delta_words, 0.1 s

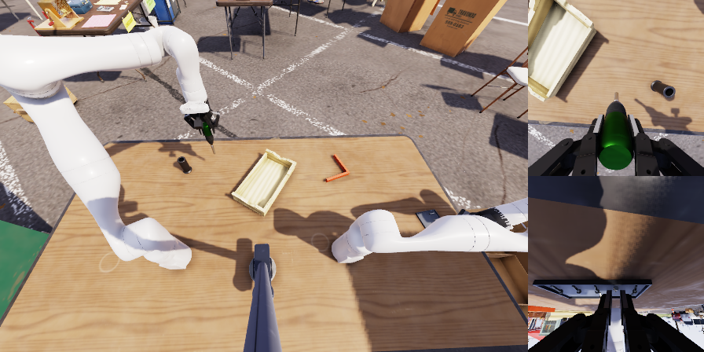R 791 780 237, -70 71 -13, 18 0 -98, 12. L -234 546 578, 0 100 -1, -99 0 -12, 32. Camera 1573, 0 84 54, 100 0 0

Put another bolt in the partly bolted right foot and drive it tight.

R down 2 tipaway 0 L up 1 close 32
